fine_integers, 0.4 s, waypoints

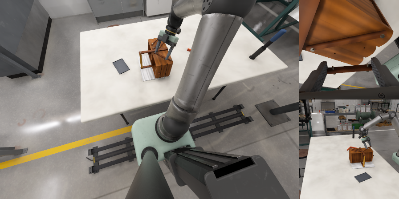R 476 -87 194, -27 40 -87, -84 -55 0, 77. Base. Camera -10 134 669, 39 -11 -91, -28 -96 0
47562,-8688,19431,-24911,13481,6485,7655,0,0,0

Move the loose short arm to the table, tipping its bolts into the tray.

49203,-6126,22646,-24691,13783,6467,6678,0,0,0
